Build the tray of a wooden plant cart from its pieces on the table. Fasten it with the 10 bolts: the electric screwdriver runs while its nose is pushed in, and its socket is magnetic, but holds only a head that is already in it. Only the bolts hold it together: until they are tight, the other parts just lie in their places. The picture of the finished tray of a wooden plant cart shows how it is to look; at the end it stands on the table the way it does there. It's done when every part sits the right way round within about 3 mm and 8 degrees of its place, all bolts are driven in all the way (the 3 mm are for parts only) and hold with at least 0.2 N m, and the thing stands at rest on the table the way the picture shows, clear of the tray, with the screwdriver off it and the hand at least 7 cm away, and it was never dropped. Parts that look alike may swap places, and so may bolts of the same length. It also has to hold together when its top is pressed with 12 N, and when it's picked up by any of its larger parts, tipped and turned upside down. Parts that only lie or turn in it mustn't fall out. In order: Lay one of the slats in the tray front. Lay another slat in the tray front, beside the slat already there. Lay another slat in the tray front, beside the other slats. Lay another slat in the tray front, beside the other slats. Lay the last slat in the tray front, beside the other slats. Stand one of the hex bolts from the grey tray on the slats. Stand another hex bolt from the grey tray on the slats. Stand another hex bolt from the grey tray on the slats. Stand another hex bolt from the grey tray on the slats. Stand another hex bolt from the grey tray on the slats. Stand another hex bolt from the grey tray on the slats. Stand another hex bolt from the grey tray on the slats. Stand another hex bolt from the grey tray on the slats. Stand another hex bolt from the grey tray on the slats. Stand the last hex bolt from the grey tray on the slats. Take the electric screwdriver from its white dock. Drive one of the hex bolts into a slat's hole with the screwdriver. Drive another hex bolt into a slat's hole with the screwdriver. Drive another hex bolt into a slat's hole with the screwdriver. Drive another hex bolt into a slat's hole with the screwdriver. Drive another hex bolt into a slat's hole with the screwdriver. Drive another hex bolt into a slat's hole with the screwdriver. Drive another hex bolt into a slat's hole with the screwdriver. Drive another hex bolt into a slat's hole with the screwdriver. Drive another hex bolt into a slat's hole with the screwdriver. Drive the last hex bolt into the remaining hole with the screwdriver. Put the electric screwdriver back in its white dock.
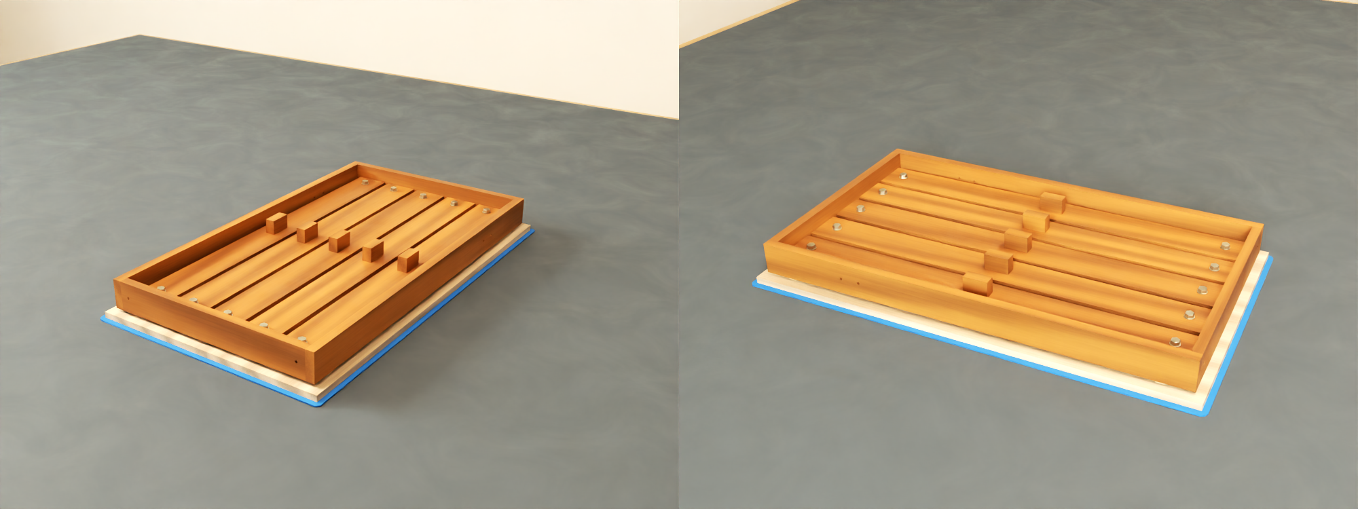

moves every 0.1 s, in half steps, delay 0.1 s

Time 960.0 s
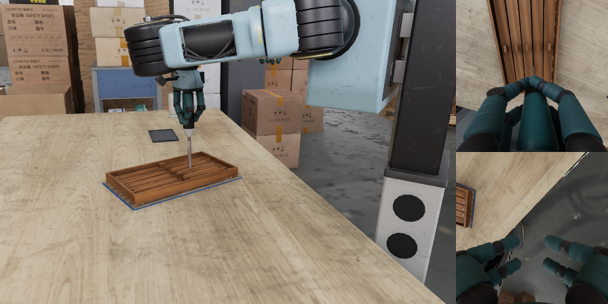C519 R537536574500600500550499587031t519477609i519523609m481523609r481477609e609504577 L475565502503600500442502582000t522503629i519492632m481501628r481510633e468514426

hold
hold
Lt497492496
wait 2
L500496497
L500492497
L500486497
L502478496
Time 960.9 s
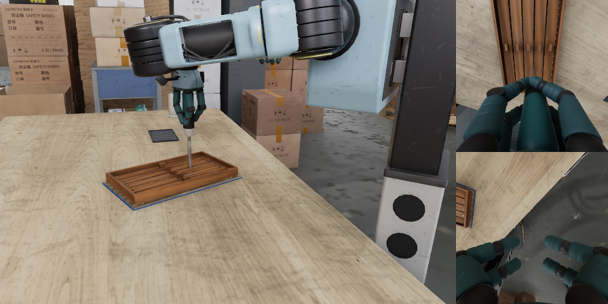C519 R537536574500600500550499587031t519477609i519523609m481523609r481477609e609504577 L475565502503600500438502579000t522503629i519492632m481501628r481510633e468514426

L503470497
L503464497
L504464499
L506468498
L507476499
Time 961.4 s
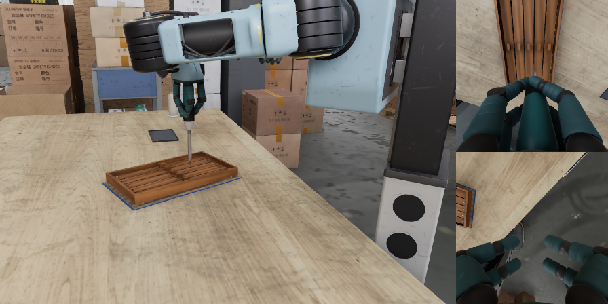C519 R537536574500600500550499587031t519477609i519523609m481523609r481477609e609504577 L475559502503600500438502579000t522503629i519492632m481501628r481510633e467512426

hold
hold
hold
hold
hold
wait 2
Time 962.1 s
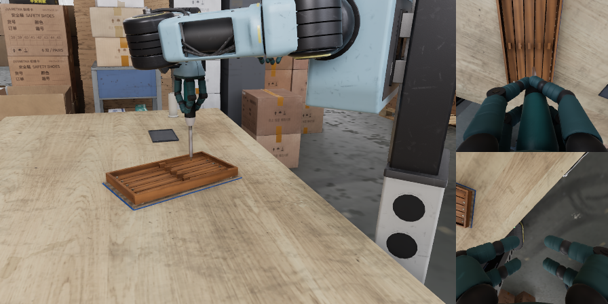C519 R537536574500600500550499587031t519477609i519523609m481523609r481477609e609504577 L476557503503600500438502579000t522503629i519492632m481501628r481510633e467511426

hold
hold
hold
hold
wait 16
L503496503
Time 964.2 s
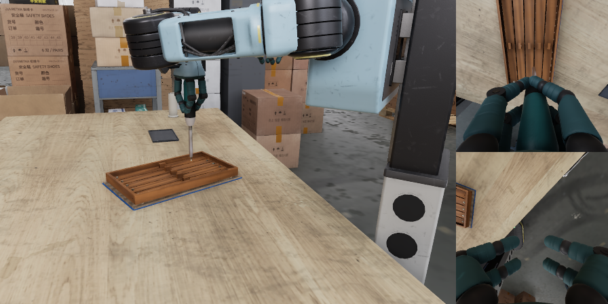C519 R537536574500600500550499587031t519477609i519523609m481523609r481477609e609504577 L476557503503600500438502579000t522503629i519492632m481501628r481510633e467511426

L506496513
L513494533
L520496557
L527496577
L532498591
